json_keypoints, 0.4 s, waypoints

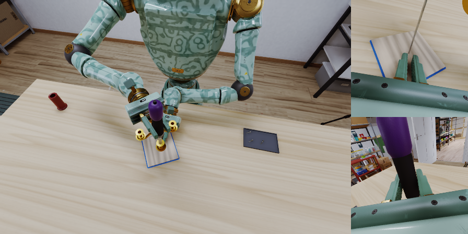R 599 41 274, 72 70 1, 70 -72 1, 29. L 510 2 20, 87 -9 -48, -10 -99 0, 10. Base. Camera 827 131 690, -56 -12 -82, -21 98 0
{"right": {"points": [513.2, -42.8, 273.1, 581.9, 58.6, 273.4, 616.3, 23.4, 274.1]}, "left": {"points": [405.1, 12.9, 78.0, 508.2, -12.8, 20.2, 511.3, 17.0, 20.3]}, "base": [0.0, 0.0, 0.000]}

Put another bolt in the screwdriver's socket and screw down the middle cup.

{"right": {"points": [513.6, -42.8, 269.5, 592.1, 48.6, 269.3, 607.0, 33.3, 269.4]}, "left": {"points": [405.9, 13.3, 74.2, 508.1, -12.1, 14.9, 511.3, 17.7, 15.1]}, "base": [0.0, 0.1, 0.000]}
